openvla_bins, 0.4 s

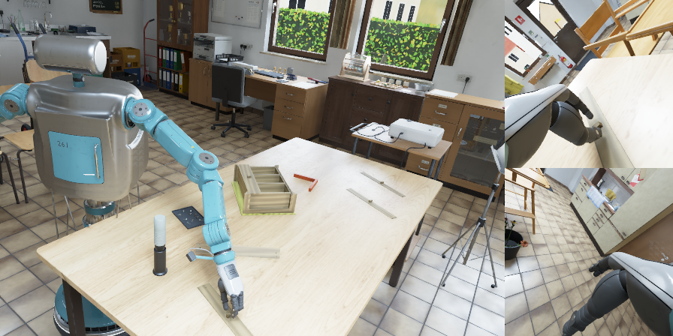R -1113 37 1195, -10 91 40, -12 39 -91, 96, tips 15 -12 123, 21 106 124, 4 106 125. L -65 407 1072, -6 93 36, -60 -32 73, 11, tips 15 -28 125, 15 -66 125, 6 -44 74. Base. Camera 841, 10 -91 -40

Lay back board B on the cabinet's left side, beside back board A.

128 128 128 128 128 128 255 128 128 128 128 128 128 128 128 128 128 133 130 128 128 128 31 128 128 128 128 128 128 128 128 128 128 128 128
